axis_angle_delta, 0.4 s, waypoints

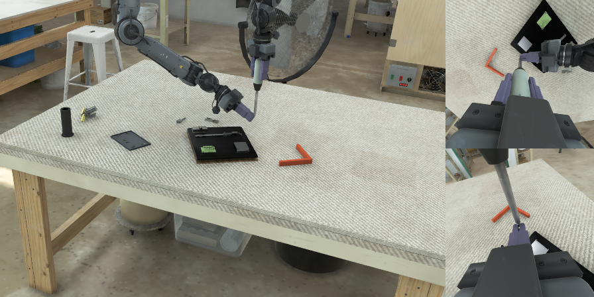R 446 -8 911, 83 32 -46, 36 -93 0, 2. L 461 0 1080, 0 1 -100, -100 0 0, 35. Base. Camera 1672 -1291 1663, -65 61 -45, 66 75 6

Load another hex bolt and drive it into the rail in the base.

right position: 0.2 -0.1 0.4; rotation: -0.03 -0.11 0.99 3.0; gripper: 0.0
left position: 0.0 0.0 0.1; rotation: 0.45 -0.88 0.12 0.1; gripper: 0.0
base: 0.0 0.0 0.0
